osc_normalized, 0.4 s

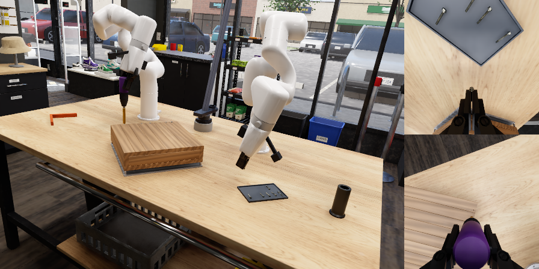R 426 -152 273, 36 -12 -93, -35 -94 -1, 36. L 433 411 96, 0 -29 -96, 100 -1 1, 2. Camera 1324 738 522, -82 -46 -34, -51 85 9

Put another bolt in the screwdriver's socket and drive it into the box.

[-0.001, 0.000, -0.006, 0.000, 0.000, 0.000, 0.98, -0.105, -0.150, 0.074, -0.253, 0.245, 0.653, 0.99]
